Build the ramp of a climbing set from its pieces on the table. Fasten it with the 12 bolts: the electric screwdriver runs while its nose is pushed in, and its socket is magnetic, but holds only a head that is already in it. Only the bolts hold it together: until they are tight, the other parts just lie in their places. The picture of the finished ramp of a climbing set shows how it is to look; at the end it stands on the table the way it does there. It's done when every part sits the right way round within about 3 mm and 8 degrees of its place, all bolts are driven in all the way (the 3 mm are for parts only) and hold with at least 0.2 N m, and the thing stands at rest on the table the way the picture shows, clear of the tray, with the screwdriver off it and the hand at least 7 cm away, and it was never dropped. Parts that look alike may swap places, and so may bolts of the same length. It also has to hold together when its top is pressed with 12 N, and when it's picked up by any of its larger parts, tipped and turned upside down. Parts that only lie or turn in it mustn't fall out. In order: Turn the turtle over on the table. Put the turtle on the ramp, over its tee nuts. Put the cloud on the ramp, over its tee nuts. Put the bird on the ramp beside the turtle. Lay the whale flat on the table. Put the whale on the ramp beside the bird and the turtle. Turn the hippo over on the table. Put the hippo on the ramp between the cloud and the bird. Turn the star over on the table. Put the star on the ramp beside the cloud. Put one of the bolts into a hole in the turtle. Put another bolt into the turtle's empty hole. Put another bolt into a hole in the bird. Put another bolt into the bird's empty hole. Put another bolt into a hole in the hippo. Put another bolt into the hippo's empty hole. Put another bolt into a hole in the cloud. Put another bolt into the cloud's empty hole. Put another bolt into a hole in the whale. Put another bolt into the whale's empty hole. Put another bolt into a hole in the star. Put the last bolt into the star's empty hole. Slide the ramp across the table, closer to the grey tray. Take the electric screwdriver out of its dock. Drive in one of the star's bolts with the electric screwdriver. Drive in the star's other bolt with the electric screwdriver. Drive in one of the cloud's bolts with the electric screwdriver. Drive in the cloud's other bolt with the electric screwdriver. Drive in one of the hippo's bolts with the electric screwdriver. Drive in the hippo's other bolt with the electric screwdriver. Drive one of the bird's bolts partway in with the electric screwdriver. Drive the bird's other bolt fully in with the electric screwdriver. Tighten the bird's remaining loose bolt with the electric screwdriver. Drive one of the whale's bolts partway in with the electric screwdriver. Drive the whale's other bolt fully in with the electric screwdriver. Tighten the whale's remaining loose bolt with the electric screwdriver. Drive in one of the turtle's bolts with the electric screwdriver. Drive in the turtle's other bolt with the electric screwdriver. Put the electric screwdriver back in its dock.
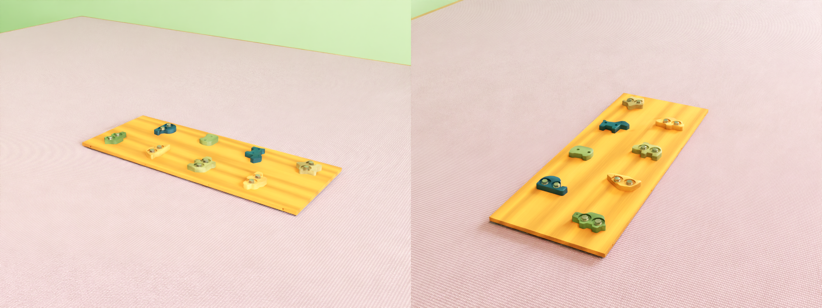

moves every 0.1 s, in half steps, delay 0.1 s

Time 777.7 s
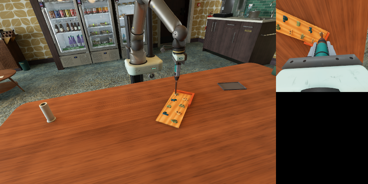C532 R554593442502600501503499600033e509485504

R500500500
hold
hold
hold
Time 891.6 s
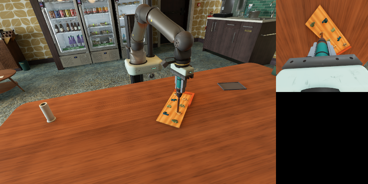C532 R546593396502600501463500593033e508510475

hold
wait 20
R500502500
R500506500
R500508500
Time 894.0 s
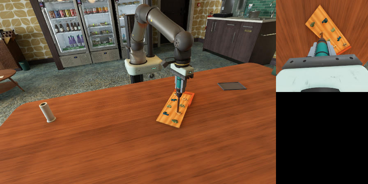C532 R546593396502600501463500593033e508510475

R500510500
R500510500
R500510500
R500508500
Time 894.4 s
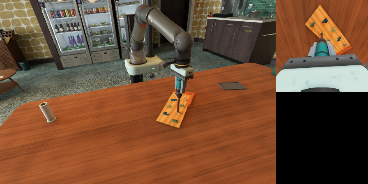C532 R546594396502600501463500593033e508511475

hold
hold
R500508500
hold
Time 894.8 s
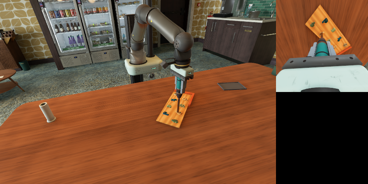C532 R546594396502600501463500593033e508511474

R500508500
hold
R500508500
hold
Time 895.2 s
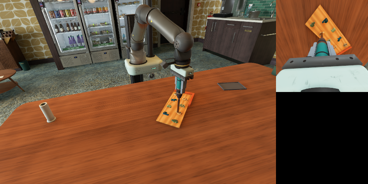C532 R546594396502600501463500593033e508511474

hold
R500506500
R500500500
R500496500
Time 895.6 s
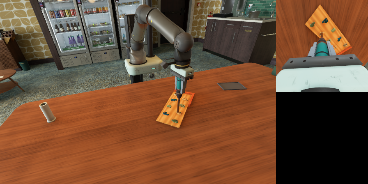C532 R546594396502600501463500593033e508511474

hold
hold
hold
hold
